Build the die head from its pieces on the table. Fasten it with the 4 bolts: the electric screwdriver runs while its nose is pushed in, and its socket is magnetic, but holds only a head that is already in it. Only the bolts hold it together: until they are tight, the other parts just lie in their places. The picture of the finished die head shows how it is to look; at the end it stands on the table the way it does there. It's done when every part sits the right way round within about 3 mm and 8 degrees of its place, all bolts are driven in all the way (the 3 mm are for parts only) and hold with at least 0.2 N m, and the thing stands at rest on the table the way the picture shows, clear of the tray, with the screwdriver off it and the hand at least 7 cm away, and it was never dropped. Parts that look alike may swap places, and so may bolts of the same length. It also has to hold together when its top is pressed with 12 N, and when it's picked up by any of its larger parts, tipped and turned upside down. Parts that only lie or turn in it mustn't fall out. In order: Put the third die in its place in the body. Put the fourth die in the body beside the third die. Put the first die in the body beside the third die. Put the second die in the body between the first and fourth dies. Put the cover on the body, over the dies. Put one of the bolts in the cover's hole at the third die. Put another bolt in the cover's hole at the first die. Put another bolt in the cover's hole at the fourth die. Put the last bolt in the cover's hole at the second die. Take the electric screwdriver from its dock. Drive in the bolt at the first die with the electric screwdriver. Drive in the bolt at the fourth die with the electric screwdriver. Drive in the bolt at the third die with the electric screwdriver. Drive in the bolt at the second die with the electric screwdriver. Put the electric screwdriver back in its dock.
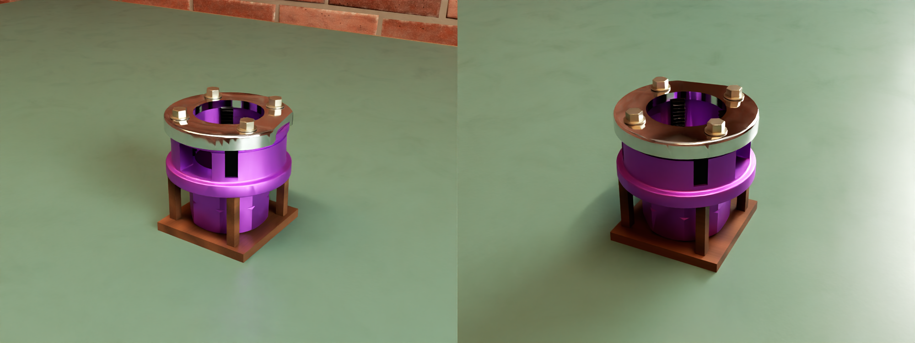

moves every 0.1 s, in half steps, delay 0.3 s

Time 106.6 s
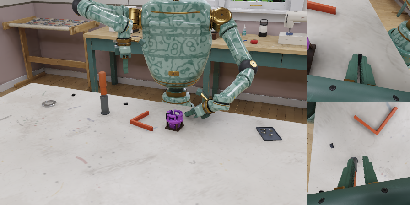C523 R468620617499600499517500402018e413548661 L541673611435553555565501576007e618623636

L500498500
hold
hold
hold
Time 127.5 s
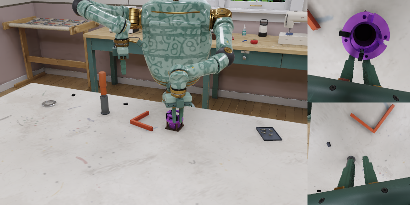C523 R463620610499600500517500402018e414549660 L527663571498600501599501517019e584602616

R442498414 L495468507499504502500
R446498420 L488470514498508504504
R459498438 L475474531497516507500
R472498458 L463478548497526512503
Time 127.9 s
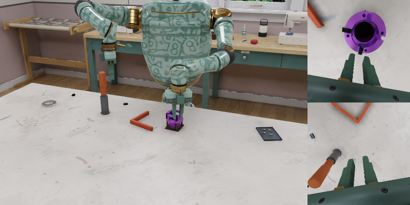C523 R453620593500600500517500402018e417550655 L527658571498600500599502516019e585600615

R485496479 L458484556497532514500
L454488559495532513504
L454494559495532513500
L453496561494532515503
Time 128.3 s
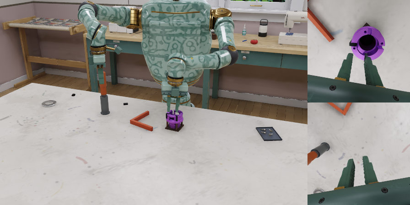C523 R444619580500600500517500402018e423553649 L520652580490599498599510498026e589601615

L452500558491532516500
L452506558490532513504
L452512560490532513500
L452516560489532515504
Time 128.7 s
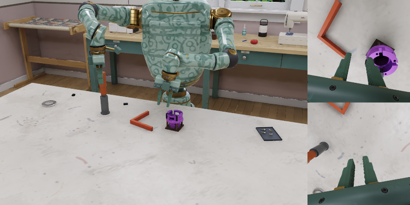C523 R444619580499600499517500402018e423553649 L509652593479598496594519473033e589606617

L453520561488532514500
L453522561486530514500
L452522558486530514500
L452520560486530514500
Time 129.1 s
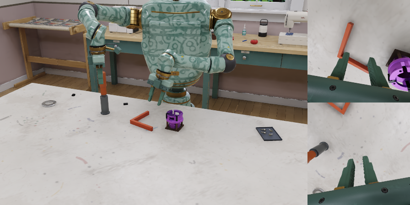C523 R444619580499600499517499402018e423553649 L500655604469595495584525452041e588611620

L453520561484530513500
L454520559482530512500
L454520559482530512500
L453520561482528512500
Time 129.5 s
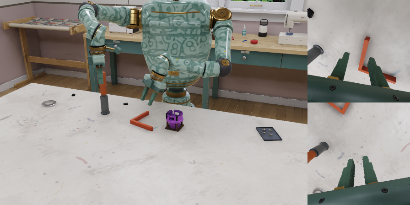C523 R444619580499600499517499402018e423553649 L489660617459591493568526431041e584618625

L454520559481528514500
L453518561479528513500
L454520559478526511500
L454520559478526512500
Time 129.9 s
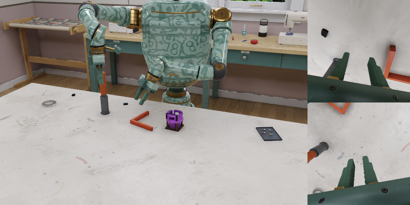C523 R444619580499600499517499402018e423553649 L478665632447585491546519413041e578625632

L456518555480524511500
L459516552481522510500
L470512542484518508500
L480508527489512506500
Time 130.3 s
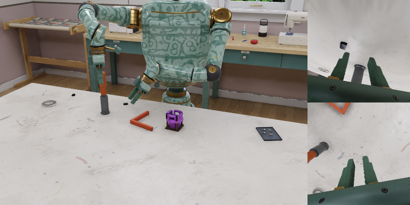C523 R444619580499600499517499402018e423553649 L469669643440579489528509405041e574628637

L492504514
hold
hold
hold
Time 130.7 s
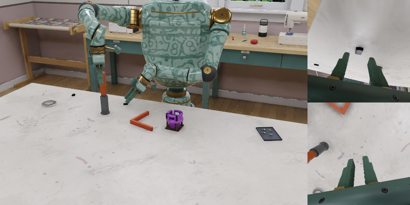C523 R444619580499600499517499402018e423553649 L463671651434575489517500401041e569630641

hold
hold
hold
L500500500
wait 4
L500498500500500500485
L498502499
L497508501
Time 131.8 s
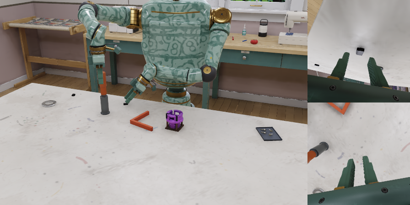C523 R444619580499600499517499402018e423553649 L463671651434575489517500401041e569630641

L497510501
L496508500
L496508498
L496510498
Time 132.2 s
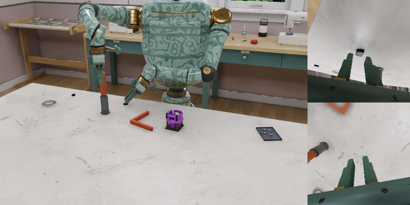C523 R444619580499600499517499402018e423553649 L462673651434575489517500401026e569631642

L498508499
L500504500
L502504501
hold
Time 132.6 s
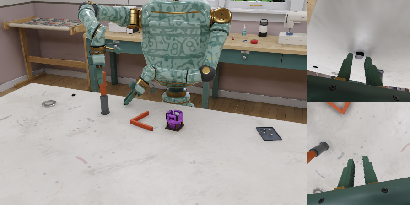C523 R444619580499600499517499402018e423553649 L461675650434575489517500401026e568631642

L500500500
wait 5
L500500500500500500475
hold
hold
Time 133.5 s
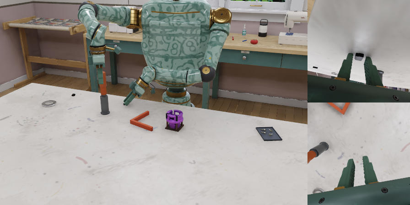C523 R444619580499600499517499402018e423553649 L461675650434575489517500401026e568631643

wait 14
L502494501497500501500
L503482497496502500500
L509474489492506499500
L521478476484514496500
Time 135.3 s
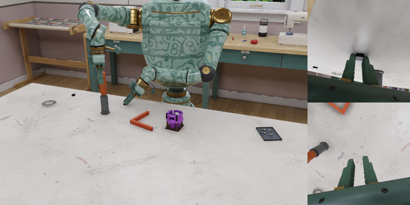C523 R444619580499600499517499402018e423553649 L461675650434574488517499401015e568631643

L530488465476520495500
L532492459474524496500
L531490461474524496500
L531490461473524493500
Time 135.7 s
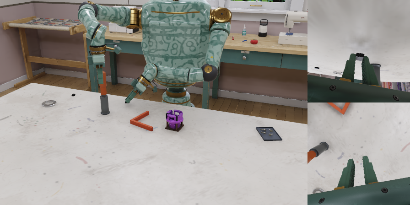C523 R444619580499600499517499402018e423553649 L464671646435574486510490401015e570629639

L531490461473524493500
L534490460473524493500
L535490462473524493500
L534490464474524494500
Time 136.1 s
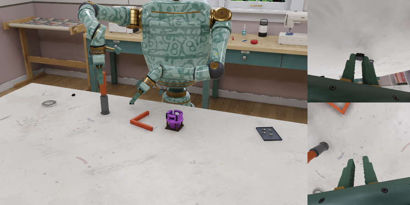C523 R444619580499600499517499402018e423553649 L472669636435574482489467406015e578621629

L534492464474524494500e525460469
L533490466473524491500
L533490466473524491500
L534492469473522491500
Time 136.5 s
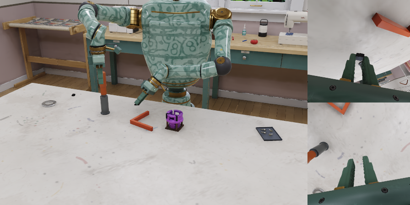C523 R444619580499600499517499402018e423553649 L480667628435573479470450418015e585613622

L536494471473522491500
L535492473473524491500
L535494473473524491500
L536496476473522491500
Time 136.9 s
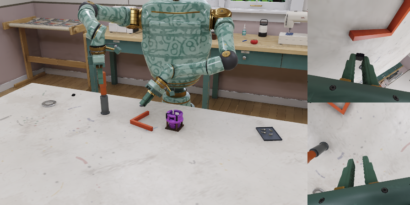C523 R444619580499600499517499402018e423553649 L487665621436573476454438437015e590605617

L537496478474522489500
L536498480474522489500
L535502482474524489500
L535504482474524489500
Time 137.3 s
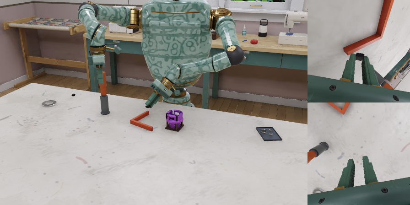C523 R444619580499600499517499402018e423553649 L494664616436572473441432457015e595600615

L537504485474522489500e519474495
L538504487474522489500
L539504490473522487500
L538506492475522488500
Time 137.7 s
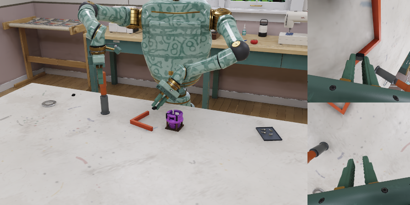C523 R444619580499600499517499402018e423553649 L502665612437571470430431483015e600595613

L538506492475522488500
L537506494475522488500
L538504496473522487500
L540504497473522487500
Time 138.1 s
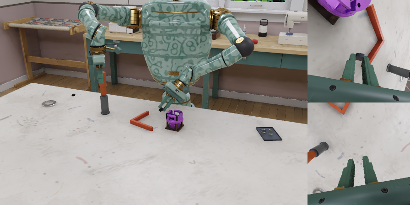C523 R444619580499600499517499402018e423553649 L512666609438571466423438512015e605589613

L539504499475522488500e530496506
L539506499476522486500e540508512
L540506501476522486500e545516516
L540504503473522487500e546516519
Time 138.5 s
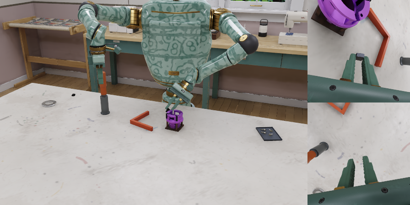C523 R444619580499600499517499402018e423553649 L520667608439569462421450537015e611587613

L540504503475522488500e540510519
L540504503476522486500e541510521
L541506506476522484500e544516524
L539506505474522485500e543516526
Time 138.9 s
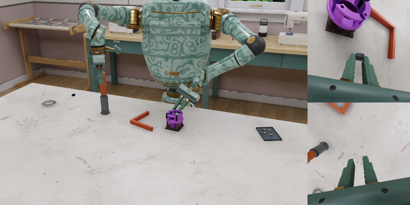C523 R444619580499600499517499402018e423553649 L529668609439568459425468558015e620589617

L538506507476520486500e541516527
L536504508477518486500e539512527
L530508506481516488500e530510523
L518518503490510494500
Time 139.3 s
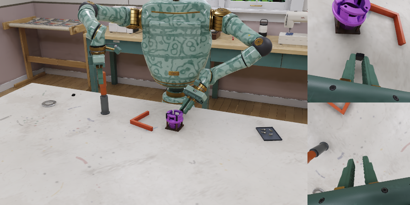C523 R444619580499600499517499402018e423553649 L537670609440568457432487572015e628592621

L508520501
L504512502498500499500
hold
hold
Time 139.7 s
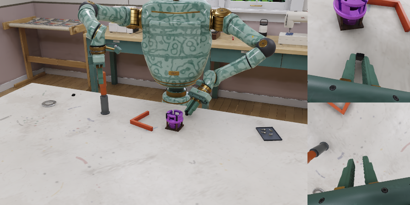C523 R444619580499600499517499402018e423553649 L542673610441567455439500579015e634594626

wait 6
L497500501499500502500
L496502498495500507500
L498504499493500508500
L500504500
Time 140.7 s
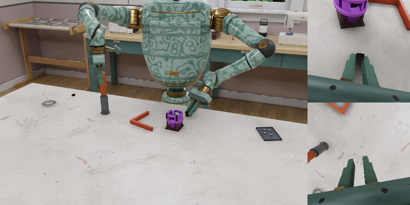C523 R444619580499600499517499402018e423553649 L542674610441567454439500579015e634596626

L500504500
L500504500
L500498500
hold
